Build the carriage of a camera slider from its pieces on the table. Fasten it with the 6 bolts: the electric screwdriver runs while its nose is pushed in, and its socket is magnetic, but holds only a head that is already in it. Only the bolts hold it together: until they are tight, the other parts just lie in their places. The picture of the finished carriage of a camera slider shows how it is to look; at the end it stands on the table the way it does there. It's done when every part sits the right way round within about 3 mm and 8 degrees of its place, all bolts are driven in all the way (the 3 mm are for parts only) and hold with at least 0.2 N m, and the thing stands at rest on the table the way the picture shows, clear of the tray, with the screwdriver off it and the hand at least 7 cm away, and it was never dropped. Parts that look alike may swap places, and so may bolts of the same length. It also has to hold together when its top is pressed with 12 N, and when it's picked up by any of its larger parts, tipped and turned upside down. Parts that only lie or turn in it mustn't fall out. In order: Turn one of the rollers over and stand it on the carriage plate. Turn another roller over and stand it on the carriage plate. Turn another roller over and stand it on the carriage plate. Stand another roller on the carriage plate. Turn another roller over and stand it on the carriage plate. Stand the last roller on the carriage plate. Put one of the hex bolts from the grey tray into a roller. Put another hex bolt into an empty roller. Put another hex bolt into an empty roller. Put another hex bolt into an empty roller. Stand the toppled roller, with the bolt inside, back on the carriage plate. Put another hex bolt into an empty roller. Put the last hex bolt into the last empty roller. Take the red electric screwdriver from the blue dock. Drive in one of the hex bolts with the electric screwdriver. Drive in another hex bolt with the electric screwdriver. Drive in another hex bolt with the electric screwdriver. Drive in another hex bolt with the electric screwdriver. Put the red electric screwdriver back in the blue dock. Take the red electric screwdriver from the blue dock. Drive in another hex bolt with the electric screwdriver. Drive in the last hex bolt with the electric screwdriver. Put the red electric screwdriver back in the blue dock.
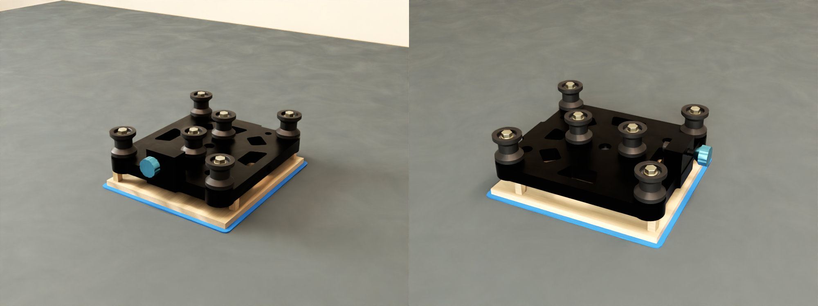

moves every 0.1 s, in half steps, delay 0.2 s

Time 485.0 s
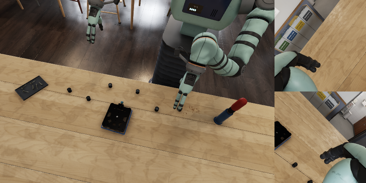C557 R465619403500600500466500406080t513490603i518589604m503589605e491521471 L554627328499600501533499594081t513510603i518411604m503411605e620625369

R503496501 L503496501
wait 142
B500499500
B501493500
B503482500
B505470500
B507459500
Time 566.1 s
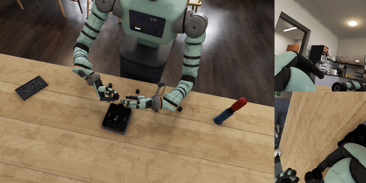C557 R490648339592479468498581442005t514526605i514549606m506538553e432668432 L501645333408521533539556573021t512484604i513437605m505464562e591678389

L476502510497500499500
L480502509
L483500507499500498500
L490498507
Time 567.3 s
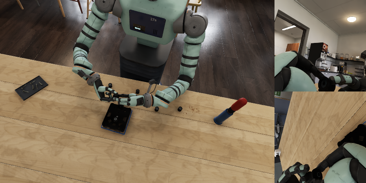C557 R490648339592479468498581442005t514526605i514549606m506538553e432668432 L493647336409525532541555573014t513480604i513442605m505464562e587679389

Lt500496500i500506500
Li501506500
Lt499496500i500503500
Ri500491497 Lt499500500i501503499
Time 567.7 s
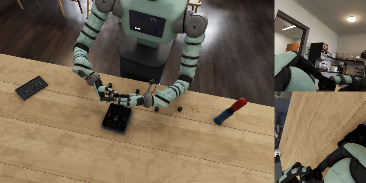C557 R490648339592479468498581442005t514526605i514549606m506538553e432668432 L493647336409525532541555573007t513476604i513447606m505464562e587679389

Lt500496499i501507498m500500499
Lt501493498i501510497m500500497
Lt501492498
Lt501492498m500500497
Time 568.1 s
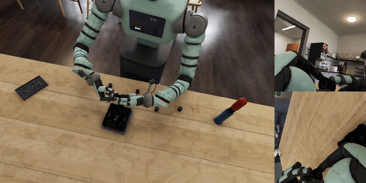C557 R490648339592479468498581442005t514526605i513549606m506538553e432668432 L493647336409525532541555573006t513475605i513449606m505464562e587678389

Lm500500497
hold
Li501509497m500500497
hold
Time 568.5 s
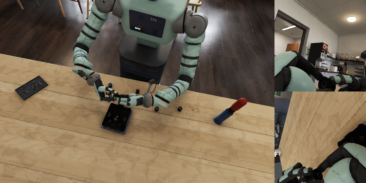C557 R490648339592479468498581442005t514526605i513549606m506538553e432668432 L493647336409525532541555573004t513474604i513450605m505464559e587679389

Rt500506499i501493498 Lm500500497
Rt500502499i500498499
Rt500499500i500501500 Lm500500498
Ri500501500 Lm500499498
Rt501498500i500502500
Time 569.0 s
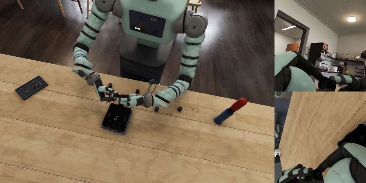C557 R490648339592479468498581442006t513525605i513550606m506538553e432668432 L493647336409525532541555573004t513474604i513450605m506463554e587679389

Ri500502500
Rt500495500i499507500m500500501 Lt501493498i501508498
Rt499490500i499511500m500500502
Rt499492500m500499506 Li501507498
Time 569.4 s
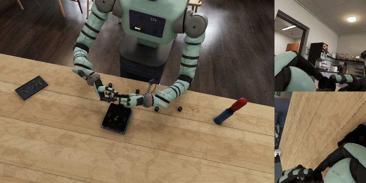C557 R490648339592479468498581442010t514523605i513552606m506538553e432668432 L493647336409525532541555573004t513474604i513451605m506462553e587679389

Rt499497500m500497505
Rm500499506
Rt500501500m500500504 Lt501493498
Rm500501503
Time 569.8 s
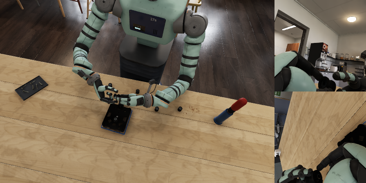C557 R490648339592479468498581442021t513515605i512563606m506536558e432668432 L493647336409525532541555573004t513473604i513451605m506462553e587679389

hold
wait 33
R499498503 L504496500
R493498505 L511494500e498500501
R483500507 L516492497t502493498
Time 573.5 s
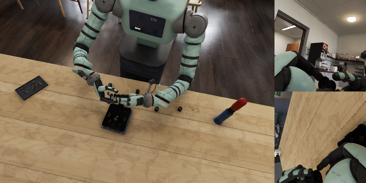C557 R490648339592479468498581442021t513516605i512563606m506537562e432668432 L493647336409525532541555573004t513473604i513451605m506462553e587679389

R474502511498498501500 L522492495501500497500
R469506513498496501500 L524494496499498494500t501493498
R471506514497492503500 L521500498499498487500
R478504516494486507500 L513508499498498481500
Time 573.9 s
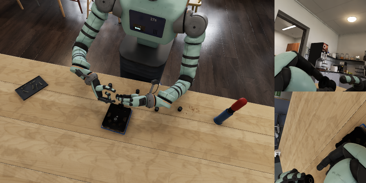C557 R487649340592479468498581442021t513516605i512563606m506537562e430668435 L495646335409525532541555573004t514473604i513451605m506462553e589678389

R485506515491478510500 L503514501499498477500
R491508515490472513500e494488485 L497518503499500472500
R493506514489468515500 L493520505497500468500
R496506515487468516500 L493520505496500469500
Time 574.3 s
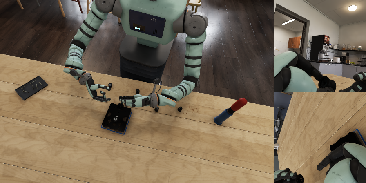C557 R481651343596483479501579438021t513516605i512563606m506537562e426666436 L499649335413538530547550573004t514473604i513451605m506462553e594676386

R497506514487468516500 L493520505494500470500t500493498
R498506516487468514500 L494520507493500468500
R498506516485468515500 L494520507493502468500
R498506516486468517500 L493522505491502469500e489480474
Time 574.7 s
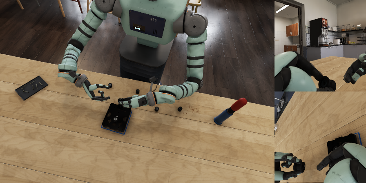C557 R480654347600493504507573432021t513516605i512563606m506537562e425662432 L497655335424558529557540572004t514473604i513451605m506462553e596672380

R498506516486470517500 L492522506491504469500
R498504516483470516500 L492522508490504467500
R498504516483470516500 L493522505488504468500
R500506515483470516500 L493520505487506471500
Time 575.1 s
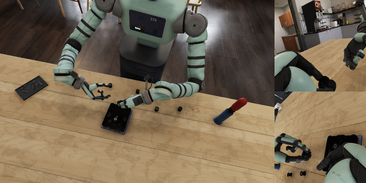C557 R479656351596507527516567427021t513516605i512563606m506537562e423658428 L496661336440576526567529568004t514473604i513451605m506462553e595667375

R501506517483472516500 L492520506487506471500
R501504517483472516500e505490481 L492522506487508469500
R499504518483472516500 L492522508485508470500
R499506518482472514500 L494522507485508470500
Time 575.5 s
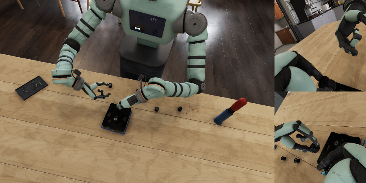C557 R478658354586522546526559423021t513516605i512563606m506537562e423655424 L495667337461590520575518564003t514473604i513451605m506462553e592663369

R501506517480472515500 L492522508485510470500
R501504517480474515500 L492522508484510472500
R499504518480474515500 L493522505485510476500t500494499
R499506518480474513500 L495524504488508483500
